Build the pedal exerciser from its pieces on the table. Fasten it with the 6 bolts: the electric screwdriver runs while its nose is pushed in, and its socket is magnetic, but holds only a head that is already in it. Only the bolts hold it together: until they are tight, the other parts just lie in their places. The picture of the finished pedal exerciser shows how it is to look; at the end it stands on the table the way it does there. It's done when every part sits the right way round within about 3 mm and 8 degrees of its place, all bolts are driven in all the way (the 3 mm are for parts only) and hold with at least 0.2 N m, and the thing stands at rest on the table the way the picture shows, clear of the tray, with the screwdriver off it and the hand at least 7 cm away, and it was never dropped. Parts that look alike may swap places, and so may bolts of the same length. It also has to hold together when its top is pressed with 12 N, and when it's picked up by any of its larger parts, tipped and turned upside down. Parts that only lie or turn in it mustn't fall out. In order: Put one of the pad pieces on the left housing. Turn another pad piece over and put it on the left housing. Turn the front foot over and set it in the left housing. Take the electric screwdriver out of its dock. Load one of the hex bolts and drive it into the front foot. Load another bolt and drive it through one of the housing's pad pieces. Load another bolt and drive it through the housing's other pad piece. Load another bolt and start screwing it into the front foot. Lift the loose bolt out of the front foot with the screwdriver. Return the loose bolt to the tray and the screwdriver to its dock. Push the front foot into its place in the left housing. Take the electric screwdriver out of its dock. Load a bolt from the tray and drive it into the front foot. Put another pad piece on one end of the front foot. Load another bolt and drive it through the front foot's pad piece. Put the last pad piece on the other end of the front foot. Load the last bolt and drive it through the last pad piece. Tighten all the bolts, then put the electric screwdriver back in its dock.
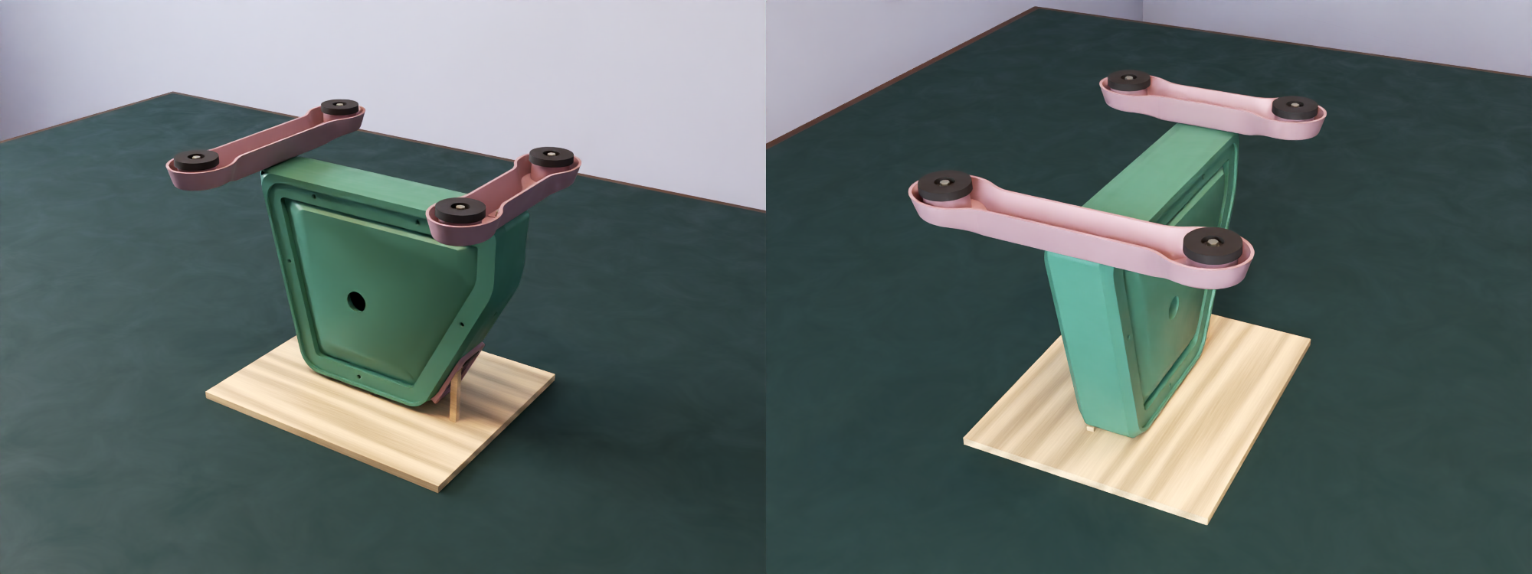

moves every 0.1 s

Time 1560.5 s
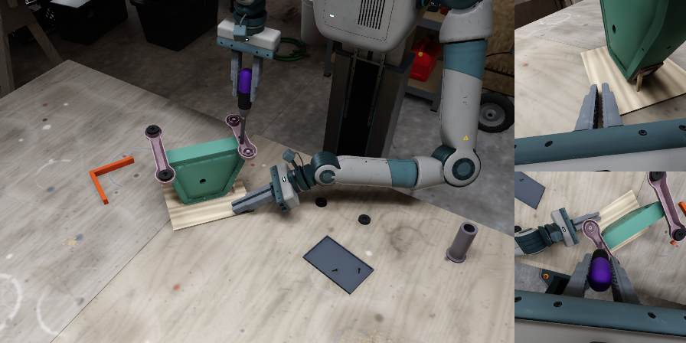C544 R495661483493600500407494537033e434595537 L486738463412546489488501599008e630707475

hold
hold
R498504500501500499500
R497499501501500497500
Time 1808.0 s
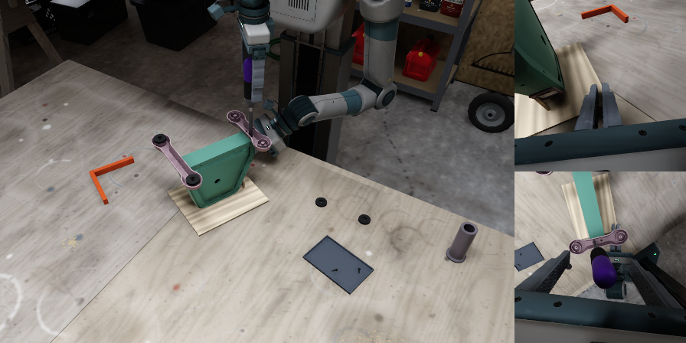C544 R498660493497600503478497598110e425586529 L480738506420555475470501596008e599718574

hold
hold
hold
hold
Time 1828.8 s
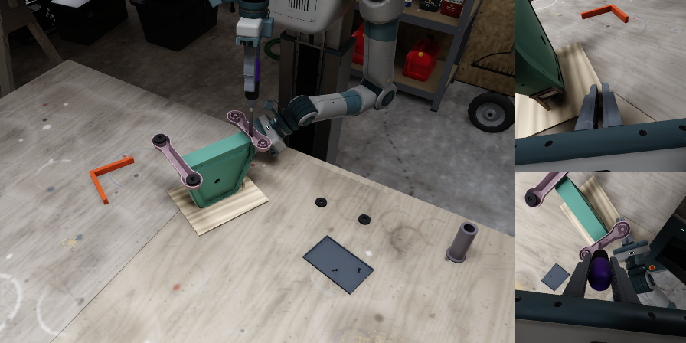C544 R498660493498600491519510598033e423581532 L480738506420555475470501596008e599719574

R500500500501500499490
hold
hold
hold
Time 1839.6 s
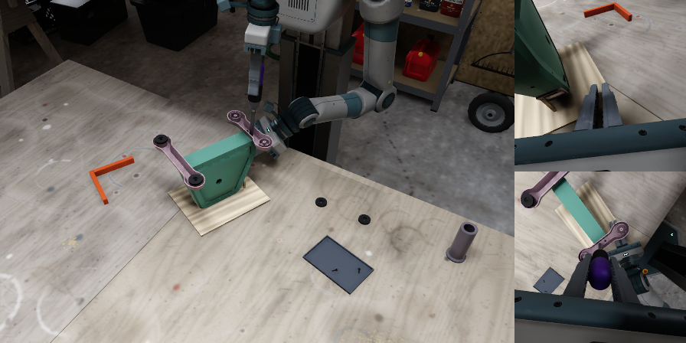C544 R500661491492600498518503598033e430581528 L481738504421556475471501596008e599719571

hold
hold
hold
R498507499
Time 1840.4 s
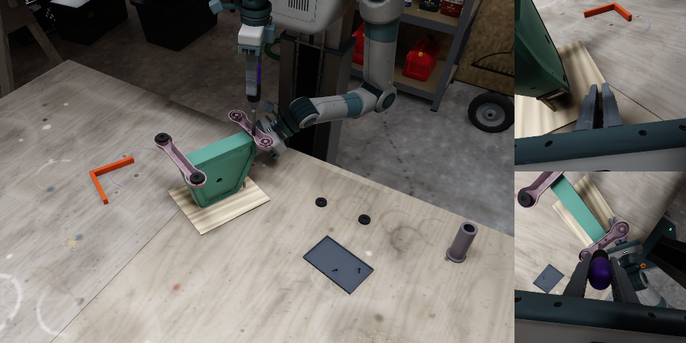C544 R499660490499600499518501598033e426583529 L481738503421556475471501596008e599719571

R494498498 L503527503
hold
hold
hold
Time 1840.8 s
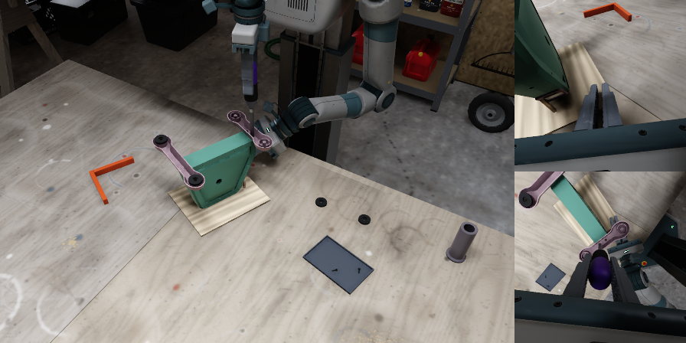C544 R498660490501600499519501598033e423584531 L481738504421556475471501596008e599719571

hold
hold
hold
hold
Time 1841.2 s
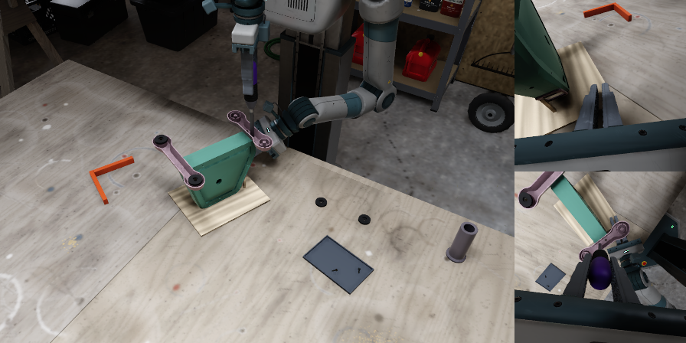C544 R498660490501600499518501598033e423584531 L481738504421556475471501596008e599719571

hold
hold
hold
hold
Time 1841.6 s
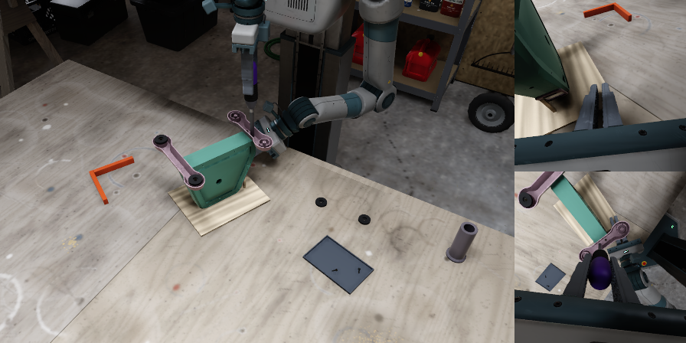C544 R498660490501600499518501598033e423584531 L481738504421556475471501596008e599719571

hold
hold
hold
hold
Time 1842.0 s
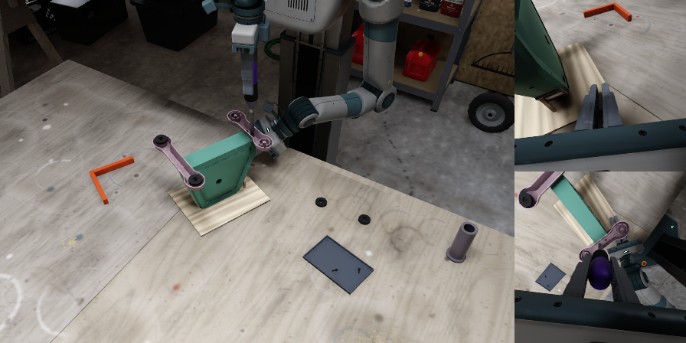C544 R498660490501600499518501598033e423584531 L481738504421556475471501596008e599719571

hold
hold
R501500499
hold
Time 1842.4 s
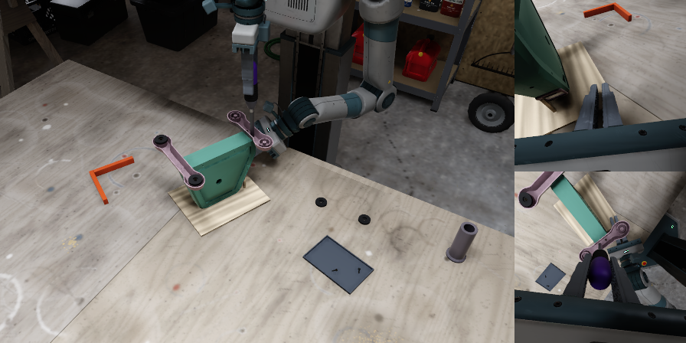C544 R498660490501600499518501598033e423584531 L481738504421556475471501596008e599719571

hold
hold
hold
hold
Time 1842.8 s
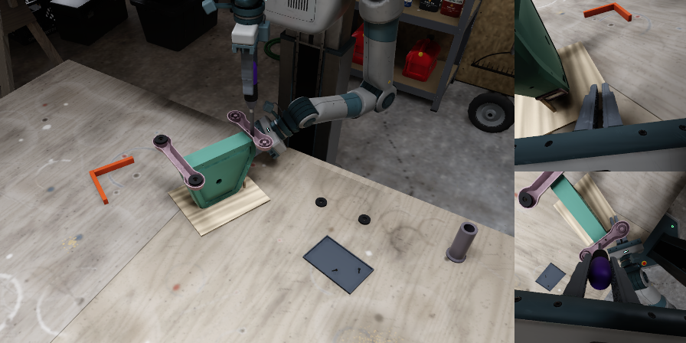C544 R498660490501600499518501598033e423584531 L481738504421556475471501596008e599719571

hold
hold
hold
hold
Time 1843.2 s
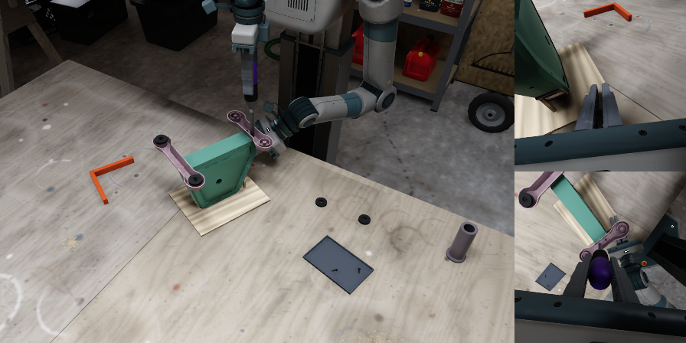C544 R498660490501600499518501598033e423584531 L481738504421556475471501596008e599719571

R501500500498500500500
R500501501495500498500
R499501503494500498500
R498502504
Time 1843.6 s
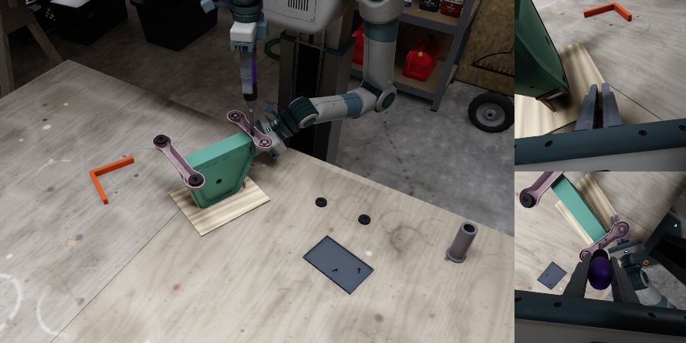C544 R497660491502600497518503598033e421584532 L481738504421556475471501596008e599719571

R498504504
R498507502
R499509501
R499510500
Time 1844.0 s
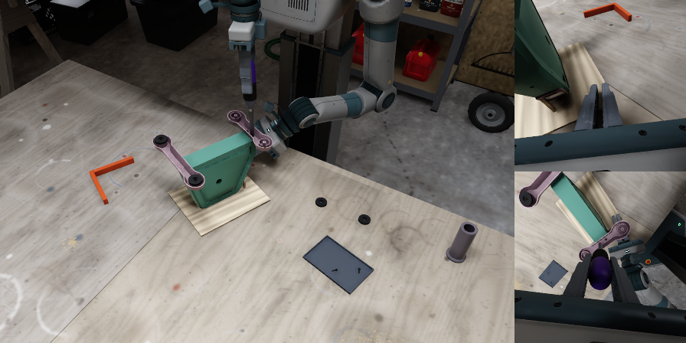C544 R497661492504600494518505598033e419585533 L481738504421556475471500596008e599719571

R499510500
hold
hold
hold
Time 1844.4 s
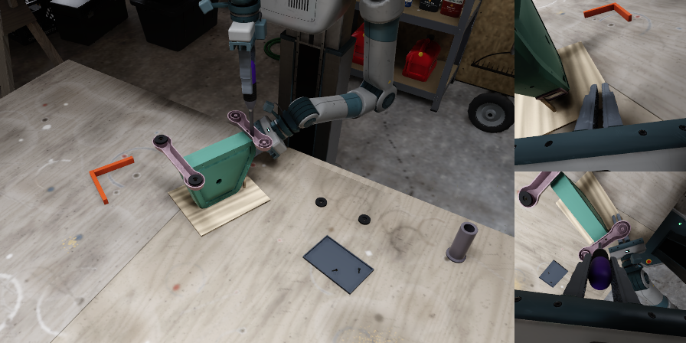C544 R497661492504600494518505598033e419585533 L481738504421556475471501596008e599719571

hold
hold
R499505498501500502500
R500501496503500503500
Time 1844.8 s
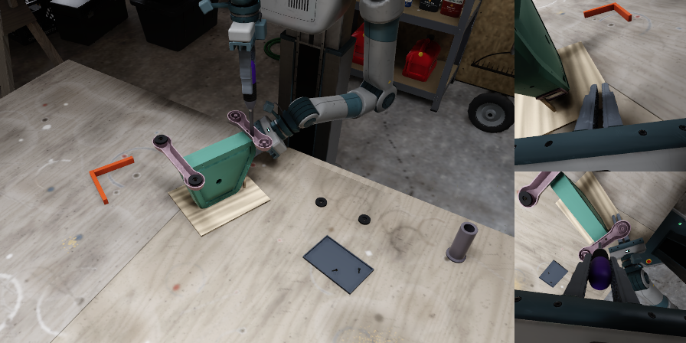C544 R497661492504600494518505598033e419585533 L481738504421556475471501596008e599719571

R502498495504500504500
R503497494505500505500
R502498496504500504500
R501499497
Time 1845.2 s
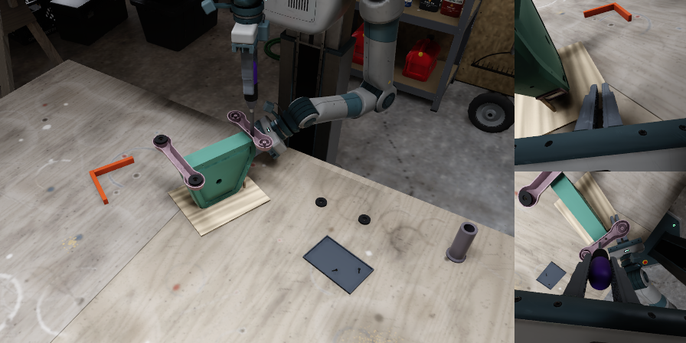C544 R498660490502600498518501598033e422585531 L481738504421556475471501596008e599719571

R500500499502500503500
R500500499
hold
hold
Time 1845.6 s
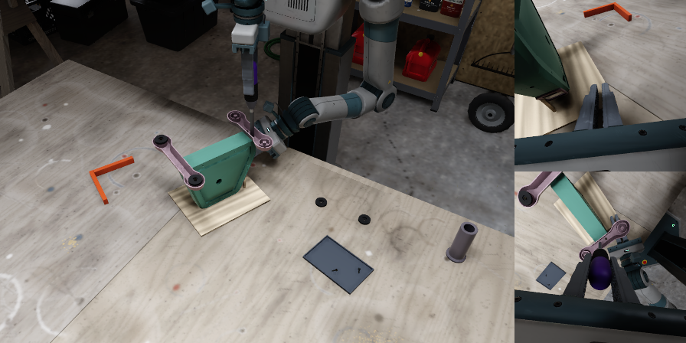C544 R498660490502600499518501598033e422585531 L481738504421556475471501596008e599719571

hold
hold
hold
hold
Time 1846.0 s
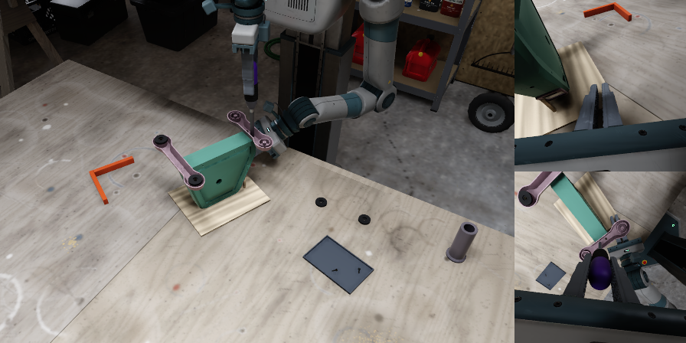C544 R498660490502600499518501598033e423585531 L481738504421556475471501596008e599719571

hold
hold
hold
hold
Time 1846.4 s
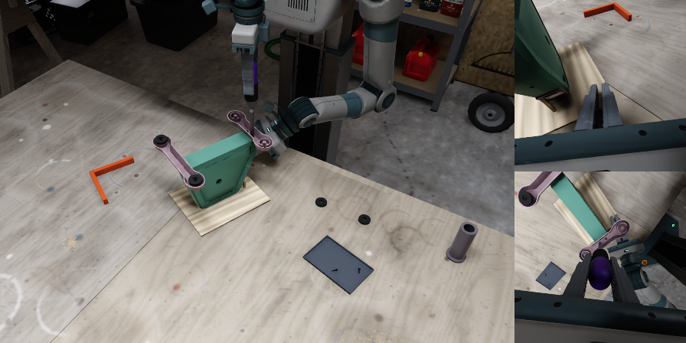C544 R498660490502600499518501598033e423585531 L481738504421556475471501596008e599719571

hold
hold
hold
hold
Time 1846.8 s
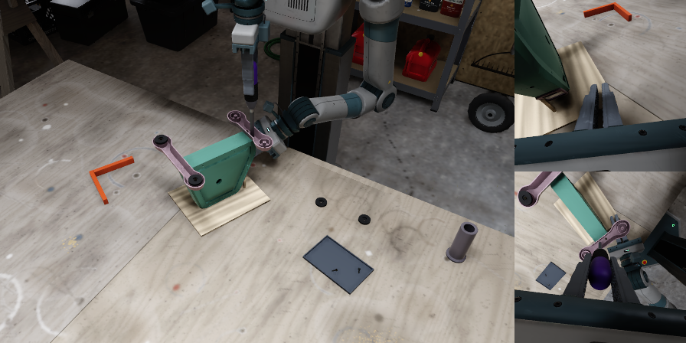C544 R498660490502600499518501598033e423585531 L481738504421556475471501596008e599719571

hold
hold
hold
hold
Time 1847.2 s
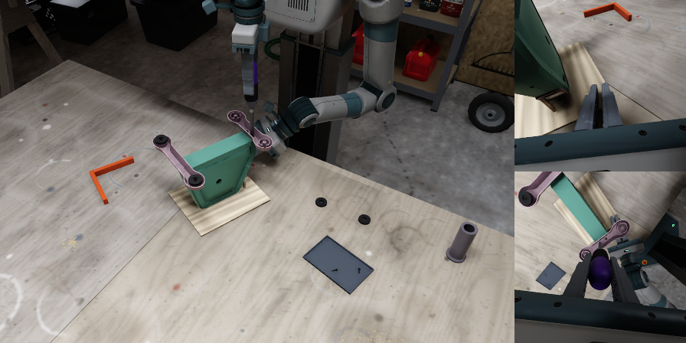C544 R498660490502600499518501598033e423585531 L481738504421556475471501596008e599719571

hold
hold
hold
hold
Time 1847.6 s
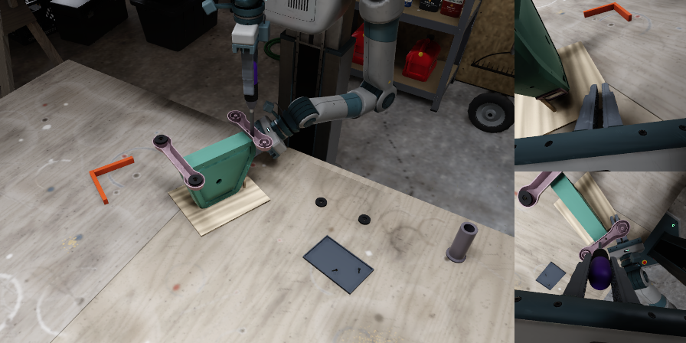C544 R498660490502600499518501598033e423585531 L481738504421556475471501596008e599719571

hold
hold
hold
hold
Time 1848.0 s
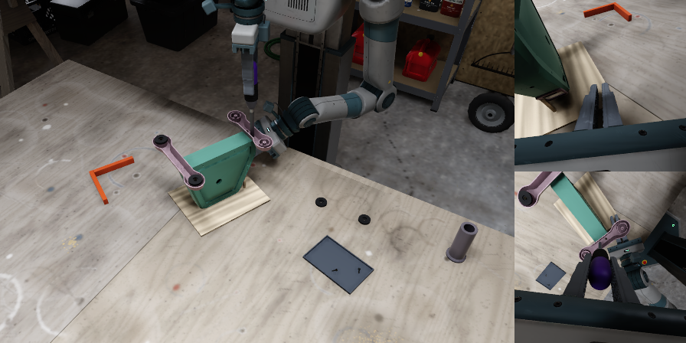C544 R498660490502600499518501598033e423585531 L481738504421556475471501596008e599719571

hold
hold
hold
R500500500500500502500
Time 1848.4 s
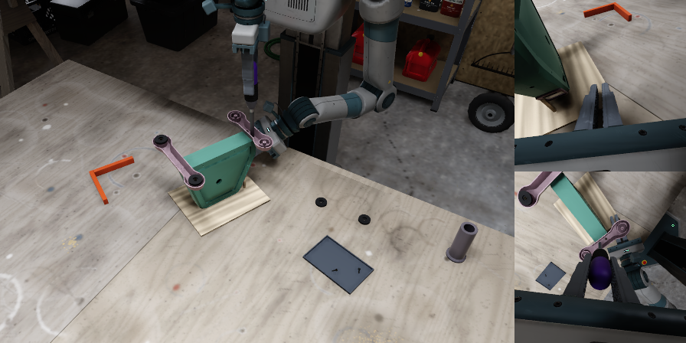C544 R498660490502600499518501598033e423585531 L481738504421556475471501596008e599719571

R499500501497500500500
R498500502495500499500
R496501504495500499500
R496502504
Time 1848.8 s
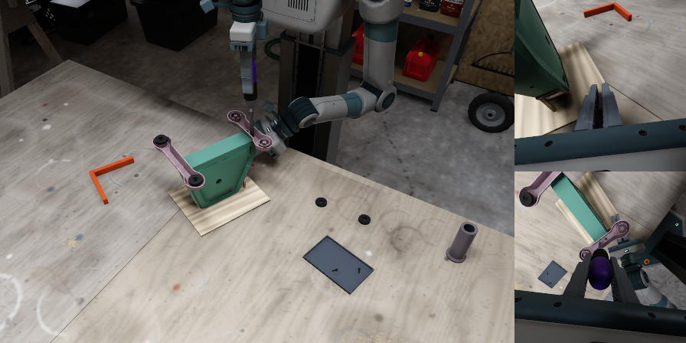C544 R498660491503600496518503598033e420585532 L481738504421556475471501596008e599719571

R497505503e496497504
R498507501
R499510500
R499510500
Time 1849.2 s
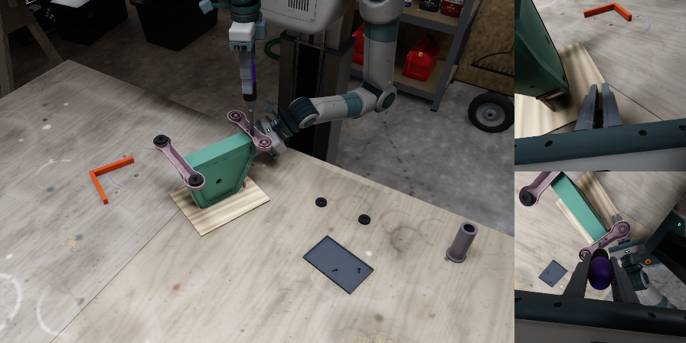C544 R497661492504600494517505598033e419585533 L481738504421556475471500596008e599719571

hold
hold
hold
hold
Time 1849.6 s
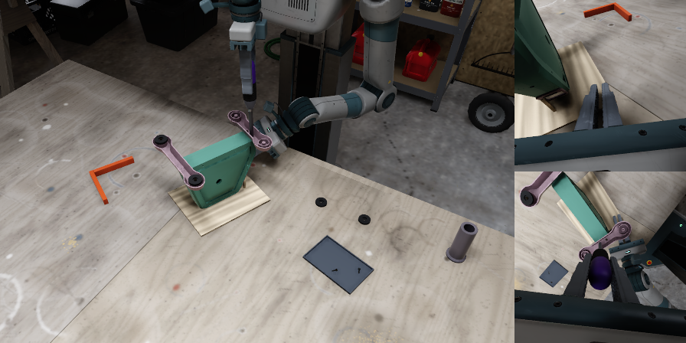C544 R497661492504600493518506598032e419584534 L481738504421556475471501596008e599719571

R499508499
R499506499
R500502497503501501500
R501498496504500502500
